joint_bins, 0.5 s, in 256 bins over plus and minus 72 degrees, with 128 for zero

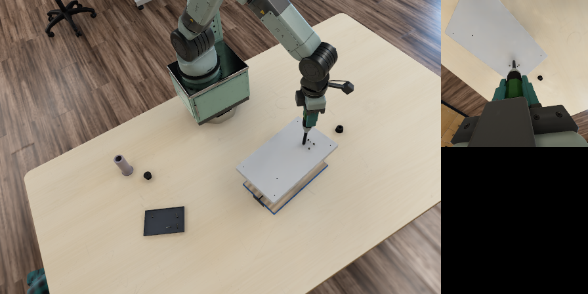R joints -13 27 8 103 -4 50 140, 445 128 287, 0 1 -100, -90 45 0, 31. Camera 894 -322 1084, -53 18 -83, 49 86 -13

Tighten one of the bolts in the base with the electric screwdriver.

128 129 128 129 128 126 128 1
